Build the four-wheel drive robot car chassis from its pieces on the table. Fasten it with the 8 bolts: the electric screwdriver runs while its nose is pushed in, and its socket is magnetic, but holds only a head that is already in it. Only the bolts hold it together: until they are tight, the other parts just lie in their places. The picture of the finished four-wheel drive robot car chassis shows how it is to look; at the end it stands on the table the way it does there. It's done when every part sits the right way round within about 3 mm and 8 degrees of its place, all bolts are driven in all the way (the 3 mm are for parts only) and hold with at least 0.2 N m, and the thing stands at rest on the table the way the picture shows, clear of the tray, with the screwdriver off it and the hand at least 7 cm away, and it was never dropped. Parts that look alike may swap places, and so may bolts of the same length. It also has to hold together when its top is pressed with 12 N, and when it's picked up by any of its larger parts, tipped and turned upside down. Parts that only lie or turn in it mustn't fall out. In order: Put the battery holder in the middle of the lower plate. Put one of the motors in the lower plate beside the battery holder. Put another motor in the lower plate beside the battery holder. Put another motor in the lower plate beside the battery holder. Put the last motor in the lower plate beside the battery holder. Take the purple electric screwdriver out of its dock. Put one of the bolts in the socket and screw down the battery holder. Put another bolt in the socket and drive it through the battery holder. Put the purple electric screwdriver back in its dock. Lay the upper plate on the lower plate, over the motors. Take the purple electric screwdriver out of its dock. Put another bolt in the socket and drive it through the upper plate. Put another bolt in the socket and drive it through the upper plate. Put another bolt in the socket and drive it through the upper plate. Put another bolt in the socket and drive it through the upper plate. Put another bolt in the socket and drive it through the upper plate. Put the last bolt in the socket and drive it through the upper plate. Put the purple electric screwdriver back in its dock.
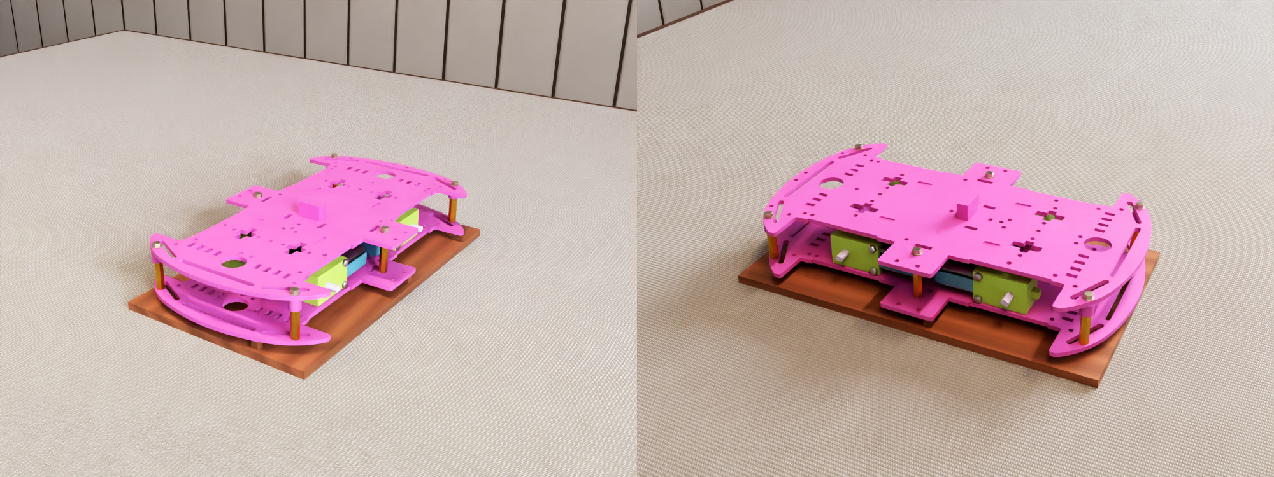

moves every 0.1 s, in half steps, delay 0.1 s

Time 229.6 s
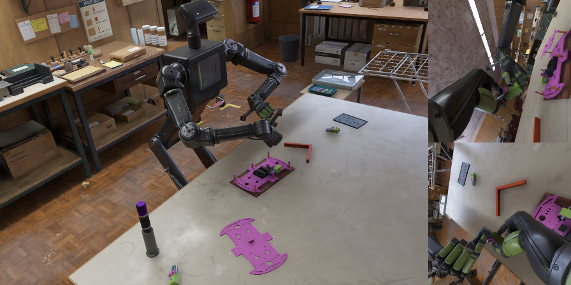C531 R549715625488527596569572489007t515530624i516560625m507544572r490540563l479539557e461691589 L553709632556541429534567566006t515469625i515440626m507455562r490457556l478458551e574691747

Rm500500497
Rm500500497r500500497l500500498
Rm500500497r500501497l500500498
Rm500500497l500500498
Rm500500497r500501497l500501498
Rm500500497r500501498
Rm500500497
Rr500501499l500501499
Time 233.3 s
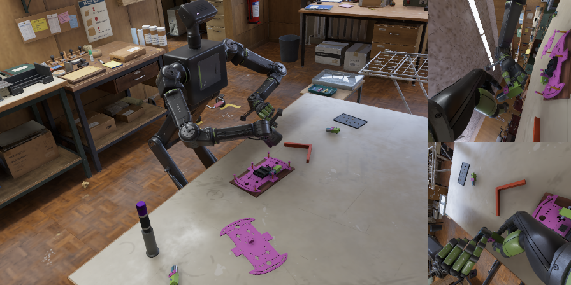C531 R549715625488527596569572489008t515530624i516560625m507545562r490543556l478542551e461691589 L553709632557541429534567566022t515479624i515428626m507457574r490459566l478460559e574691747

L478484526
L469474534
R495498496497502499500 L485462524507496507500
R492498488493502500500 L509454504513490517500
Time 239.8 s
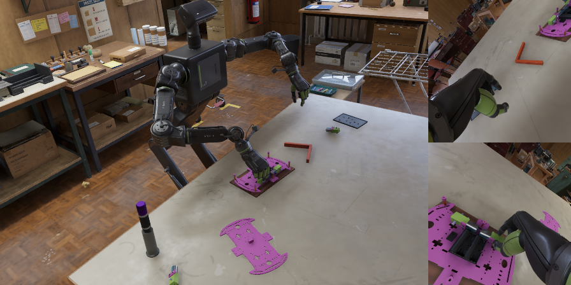C531 R531736567508599512569504427003t515534623i516558624m507545562r490543556l478542551e433680579 L592709683500600500450500587022t515479624i515428626m507457574r490459566l478461559e573656780

hold
hold
hold
hold
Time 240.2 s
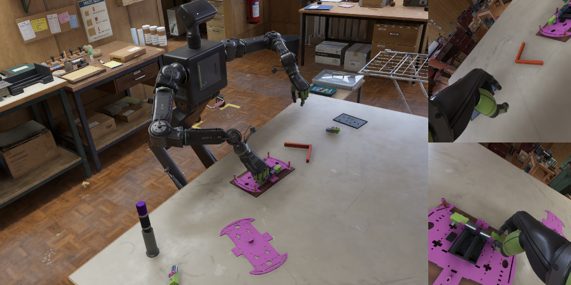C531 R531737567511598515569503427003t515534623i516558624m507545562r490543556l478542551e431680580 L592709683500600500450500587022t515479624i515428626m507457574r490459566l478461559e573656780

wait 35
Rt502510497
hold
hold
Rt501510497
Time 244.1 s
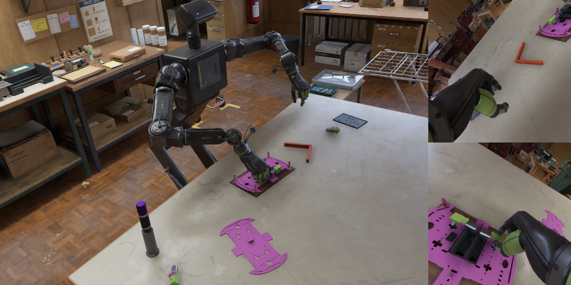C531 R531737567511598515569503427003t516534623i516558624m507545562r490543556l478542551e431680580 L592709683500600500450500587022t515479624i515428626m507457574r490459566l478461559e573656780

hold
hold
hold
hold
hold
hold
hold
Ri501491497
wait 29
Rt501508498i501493498
Rt500503499i500497499 L503500498501504497500
Rt500499500i500501500 L510504496501510494500
Rt500497500i500503500 L517508494499518491500
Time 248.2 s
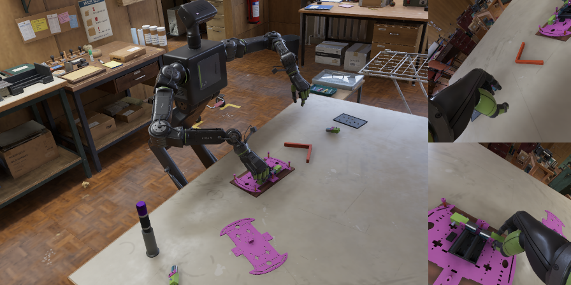C531 R531737567511598515569503427004t516533623i516559625m507545562r490543556l478542551e431680580 L593709682501600500452500588022t515479624i515428626m507457574r490459566l478461559e573656780

R497498502t500495500i500505500 L525512491499526487500
R497490502t500491500i499510500m500499505r500498504l500498503 L535516487499536479500
R496480500t500493501m500499506r500499505l501497505 L540520484498544475500
R499462498r500499505l500498506e499480491 L544522484498546475500
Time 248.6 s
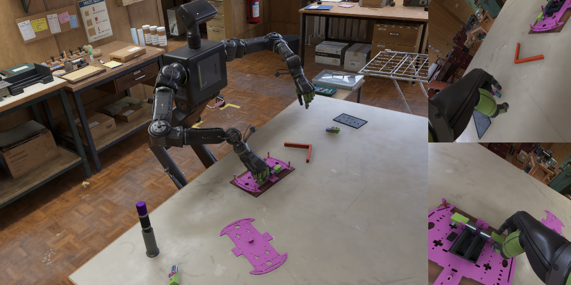C531 R531736567511598515569503427014t515526624i515566625m507545565r490542557l478541552e431680580 L600713680513599498474506596022t515479624i515428626m507457574r490459566l478461559e574657778

R499448498i500503501m499500506r500499506l500499505 L548522486498548475500e510504482
R497436499498492501500t500499500m499500506r500499505l500500504 L552522488497548473500
R493430504495484503500t500499500m499499505r500499504 L551522487497550473500
R467438519492474505500m500500502r500500502 L549526488497550473500
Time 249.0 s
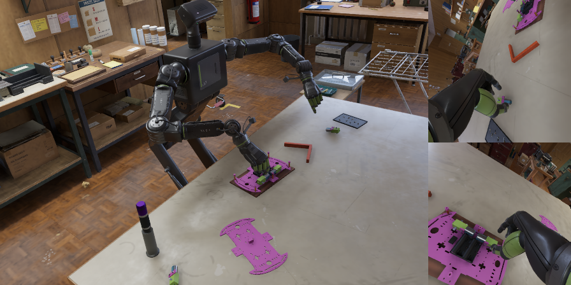C531 R531726567511598515570503429019t515524624i515571625m506544571r490540564l479539558e430675578 L611717676527596490506509599022t515479624i515428626m507457574r490459566l478461559e576659774

R437450531489466505500t500498500i500501500m500500501 L547524489496550472500
R419462537486464504500t500499500r500500501 L532532494499548472500
R415466538487464506500t500499500m500500501 L517542496500546474500
R429472533492470505500 L510544496499536479500
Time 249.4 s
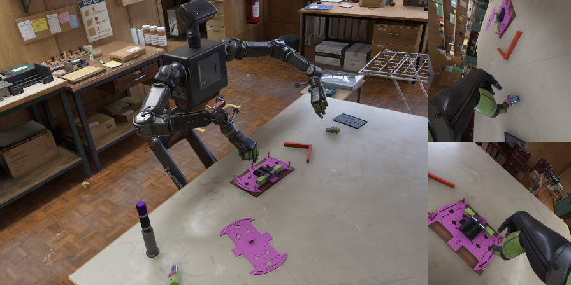C531 R517714573504600506586500450021t515522624i515572626m506544574r490540566l479539559e419667578 L621725673540588474548504588022t515479624i515428626m507457574r490459566l478461559e578665768

R446474530493474504500 L510544496499524487500
R462482522495482503500 L516542492500512493500
R477488512497490502500 L523540488e507522467
R489494505498494501500 L519532488
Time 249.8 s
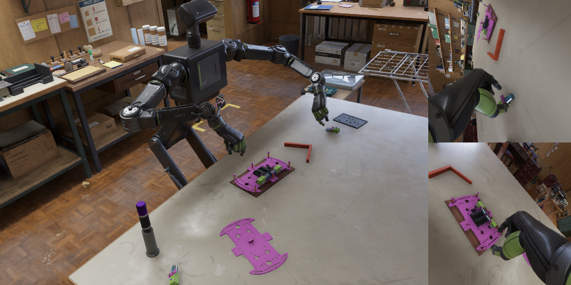C531 R506709578500600501593500464021t515522624i515572626m506543574r490540566l479539559e407661580 L625735671542584467561500579022t515479624i515428626m507457574r490459566l478461559e579672763

R495496503 L512520492
L503508498
hold
hold
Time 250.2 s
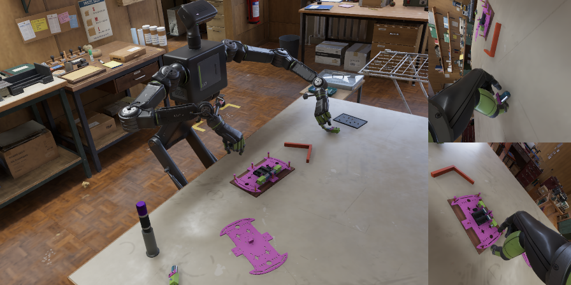C531 R505709579500600500594500466021t515522624i515572626m506543574r490540566l479539559e405661581 L627739669543584467561500580022t515479624i515428626m507457574r490459566l478461559e579675758

L498498501
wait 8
L499502498
L502508496
L503514493
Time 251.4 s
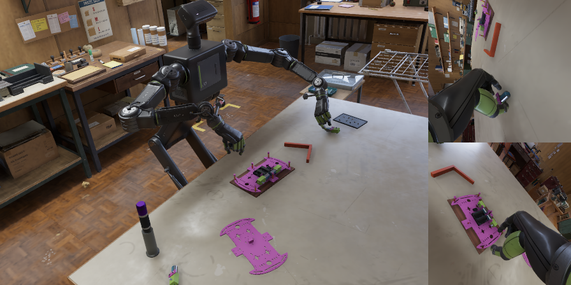C531 R505709579500600500594500466021t515522624i515572626m506543574r490540566l479539559e405661581 L627740669543584467561500580022t515479624i515428626m507457574r490459566l478461559e579675758

L505516492500498500500
L504510495
L502502499
hold
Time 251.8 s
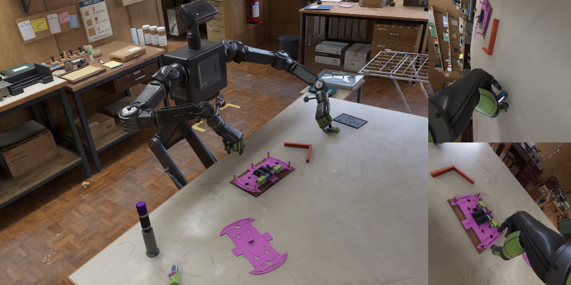C531 R505709579500600500594500466021t515522624i515572626m506543574r490540566l479539559e405661581 L628743667543584468560500580022t515479624i515428626m507457574r490459566l478461559e580677755

Lt500498500i500502500
Lt500495500i500506500
Lt500495500
Lt500495500i500506500
Lt500495500i500506500
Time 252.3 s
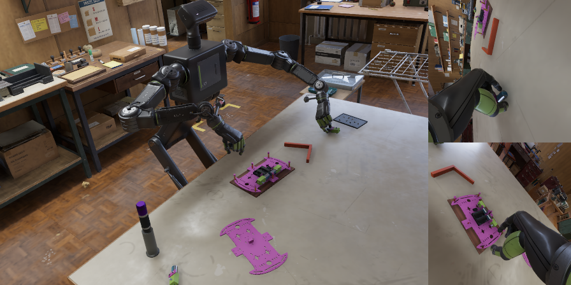C531 R505709579500600500594500466021t515522624i515572626m506543574r490540566l479539559e405661581 L628743667543584468560500580016t515475624i515432626m507457574r490459566l478461559e580677755

Lt500496500i501506500
Lt500496500i501506500
Lt500496500i501507500
Lt500499499i500503499
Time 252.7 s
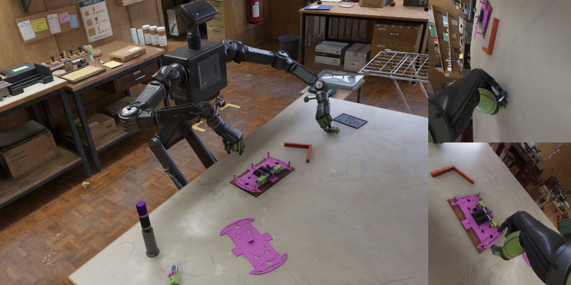C531 R505709579500600500594500466021t515522624i515572626m506543574r490540566l479539559e405661581 L628743667543584468560500580009t515471625i516437626m507457574r490459566l478461559e580677755

L498498501t500494498i501507497m500500499r500500499
Lt501489497i502511496m500500497r500500497l501500497
Lt501486496i502513496
Lm500500497r500500497
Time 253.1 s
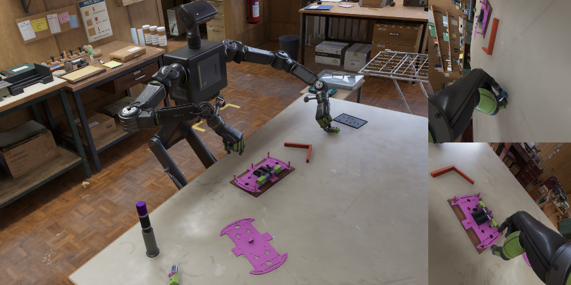C531 R505709579500600500594500466021t515522624i515572626m506543574r490540566l479539559e405661581 L628743667543584468560500580007t515471624i516440625m507457573r490459565l479461559e580677755

Lm500500497r500500497l501499497
L500496500m500500497
L500494500m500500497r500500497
L499488498m500500497r500500497l500500498
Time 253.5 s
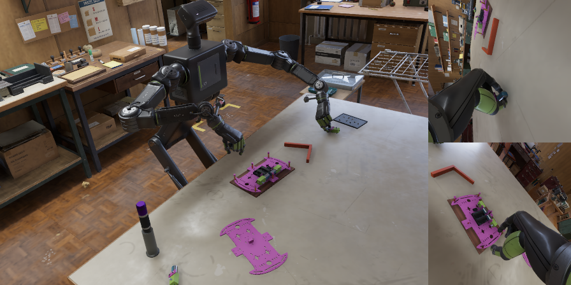C531 R505709579500600500594500466021t515522624i515572626m506543574r490540566l479539559e405661581 L628743667543584468560500580006t515470624i516440626m507456569r490459561l480460555e580677755

L498480501m500500497l500500498
L498472501m500500497r500499497
L499472503m500500497l500499499
L498476501m500499498
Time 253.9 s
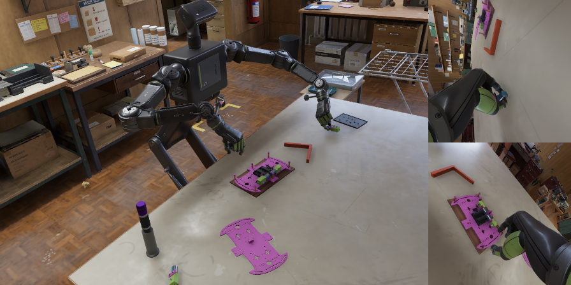C531 R505709579500600500594500466021t515522624i515572626m506543574r490540566l479539559e405661581 L628740667543584468560500580006t515470624i516440626m507456565r490459558l479460552e580675756

L500484500m500499498r499499499l500499499
L501492502
Lr499499499l499499499
Lr500499499
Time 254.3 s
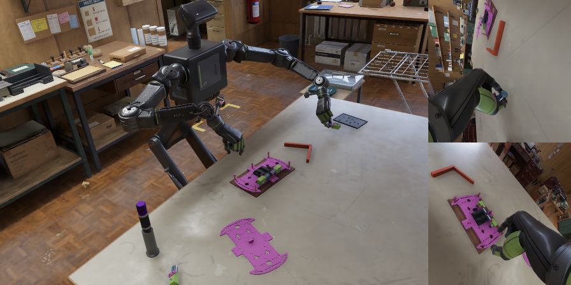C531 R505709579500600500594500466021t515522624i515572626m506543574r490540566l479539559e405661581 L629737667543584468560500580007t515470624i516440626m507455563r490458557l479459551e580674757

L498496501
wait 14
Li502513495
hold
Lt502487496
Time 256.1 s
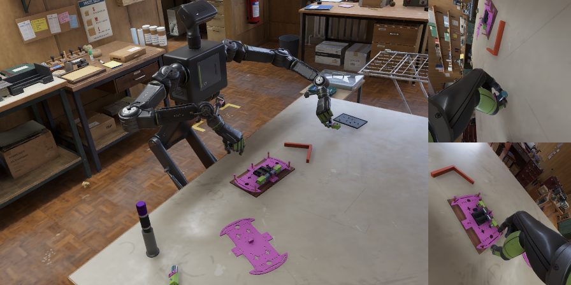C531 R505709579500600500594500466021t515522624i515572626m506543574r490540566l479539559e405661581 L629736667543584468560500580007t515470624i516440626m507455563r490457556l478458551e580674757

hold
hold
hold
Lt501487497
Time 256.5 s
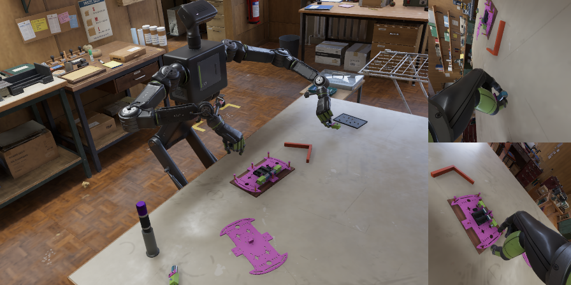C531 R505709579500600500594500466021t515522624i515572626m506543574r490540566l479539559e405661581 L629736667543584468560500580007t516470624i516440625m507455563r490457556l478458551e580674757

hold
hold
hold
hold
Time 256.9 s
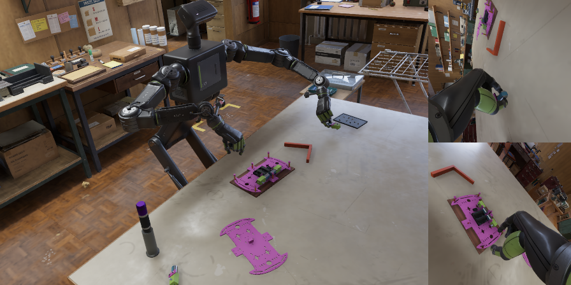C531 R505709579500600500594500466021t515522624i515572626m506543574r490540566l479539559e405661581 L629736667543584468560500580007t516470625i516440625m507455563r490457556l478458551e580674757

hold
Lt500486496
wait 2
L498494501t501487496
L498486501499502503500
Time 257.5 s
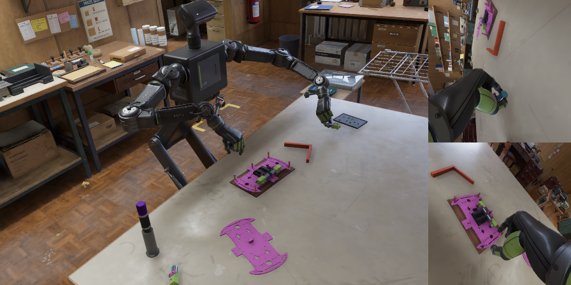C531 R505709579500600500594500466021t515522624i515572626m506543574r490540566l479539559e405661581 L629736667543584468560500580007t516470624i516440625m507455563r490457556l478458551e580674757

L501472502497506507500i501512496
L500452500497510514500e508482486
R500498500 L491438496497516521500
L469438484496520527500i502512496
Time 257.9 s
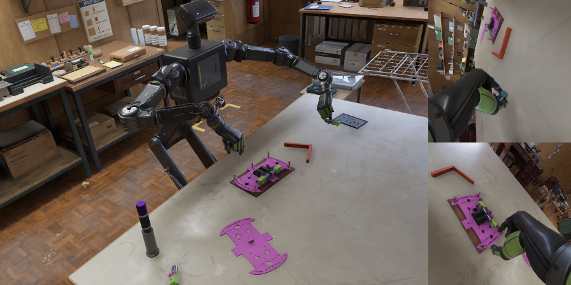C531 R505709579500600500594500466021t515522624i515572626m506543574r490540566l479539559e405661581 L628731667536586465563505577007t516470624i516440625m507455563r490457556l478458551e581672756

R500500504 L446450475494522532500
R505496511502498496500 L429466470494522532500
R511494521504496491500 L418482464495522529500
R520488535504494483500 L411484464495522529500e502510477
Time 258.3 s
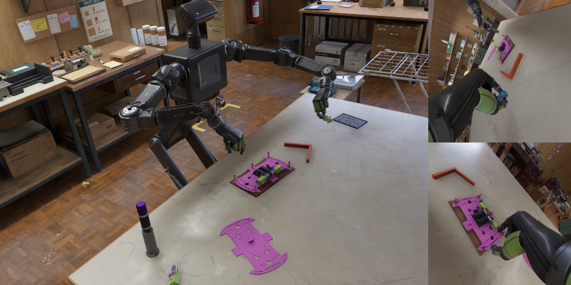C531 R507709580502600501594499467021t515522624i515572626m506543574r490540566l479539559e406661581 L615720661507590457572525564007t516470624i516440625m507455563r490457556l478458551e582671750

R531482549505490478500 L411482464493522530500
R544478565506486472500 L409482465493520530500
R552474574506484468500i500499500 L411486464495520529500t500487496
R555474579509484466500e525520494 L413486463494520528500e496518464
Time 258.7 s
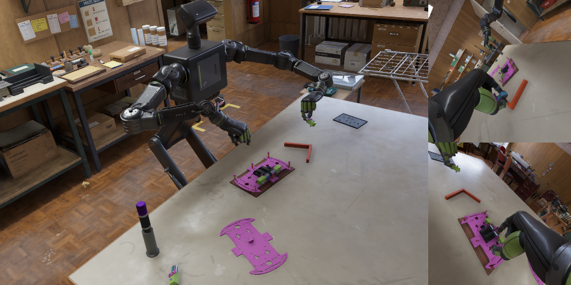C531 R515705592519598506595483475021t515522624i515572626m506543574r490540566l479539559e407663580 L594717653480587455574544551007t516470624i516440625m507455563r490457556l478458551e582674746

R557476578509484466500t500501500 L413484460494520528500
R555476579509484466500 L412484459495522529500e488536451
R553476575509484466500 L414486458495522529500
R550482568507484467500 L417486458494520528500e475552445
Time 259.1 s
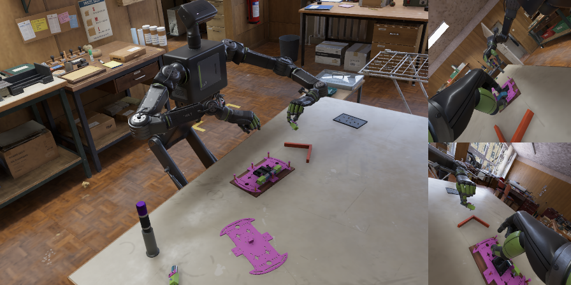C531 R529699609542589516590460485020t515523624i515572626m506543574r490540566l479539559e413669579 L574714644454578457570561537007t516470624i516440625m507455563r490457556l478458551e581680737

R548494560508486471500 L420486461494518528500
R542512547505492482500 L429492470494516525500
R540526536502498492500 L440494477496514519500e473536461
R536536527 L460498485497508514500
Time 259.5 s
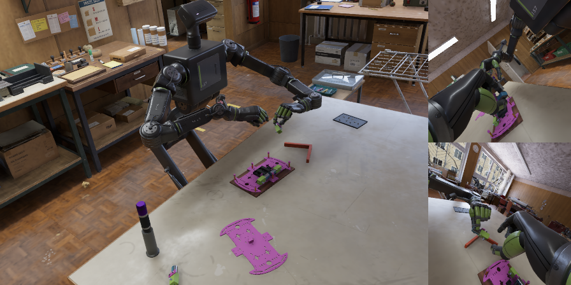C531 R540700621555580524583446490020t515523624i515572626m506543574r490540566l479539559e422681581 L557711636435566462561575526007t516470624i516440625m507455563r490457556l478458551e575689726

R529536519499500498500 L474500493498506508500
R519528512
R512516507
R505508504
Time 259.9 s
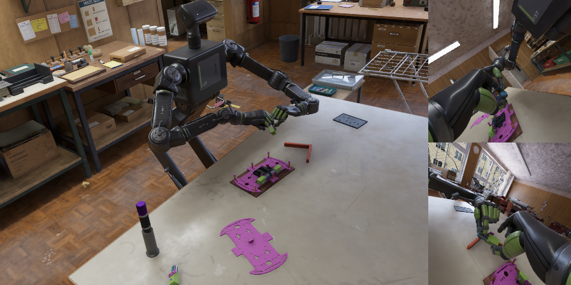C531 R546707625556580524583445490020t515523624i515572626m506543574r490540566l479539559e429690585 L552711635430562464557579523007t516470624i516440625m507455563r490457556l478458551e572693722

R501500502
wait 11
Lt500487496
hold
R501502502501500502500
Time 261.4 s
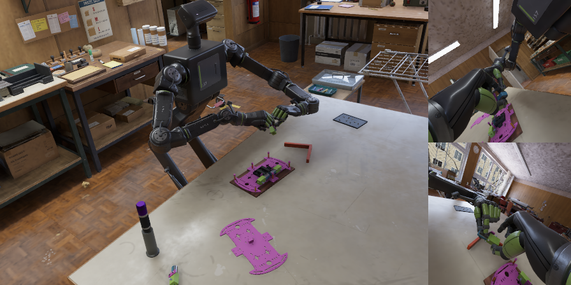C531 R546708625556580523583445490020t515523624i515572626m506543574r490540566l479539559e429691585 L552711635430562464558578523007t516470624i516440625m507455563r490457556l478458551e572693722

R506506501503498505500
R512512504503498505500
R517516504503500505500
R515514505500500504500
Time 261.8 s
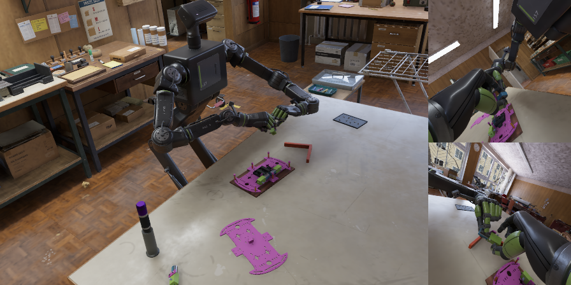C531 R548710625553581526584447490020t515523624i515572626m506543574r490540566l479539559e432691585 L552711635430562464558578523007t516470624i516440625m507455563r490457556l478458551e572693722

R510512505
R505508504500500500500
hold
hold
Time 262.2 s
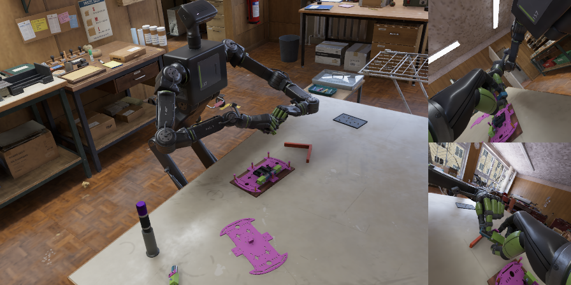C531 R551713625552581526585449490020t515523624i515572626m506543574r490540566l479539559e434692585 L552711635430562464558579523007t516470624i516440625m507455563r490457556l478458551e572693722

Rt500502500i500497500
Rt500505500i500494500
Lt499486496
Rt500501500i500498500
Rt500506499i501492498m500500499r500500499l500500499 Lt499487496
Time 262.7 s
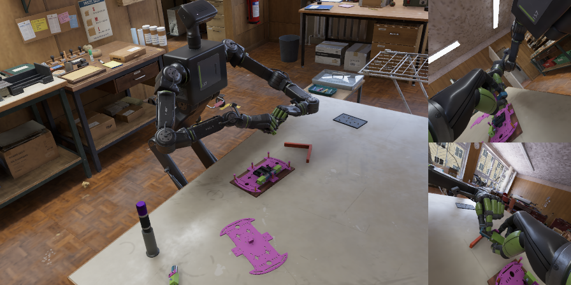C531 R550712626552581526585449490014t516526625i515568626m506543574r490540566l479539559e434692585 L552711635430562463558578523007t515470624i516440625m507455563r490457556l478458551e572693722

Rt500511498i501488497m500500497r500500497l500500497 Lt500487496
Rt500514497i501486496
Rt500510497m500500497r500500497l501500497
Rt500510497i501490497m500500497r500500497l501501498
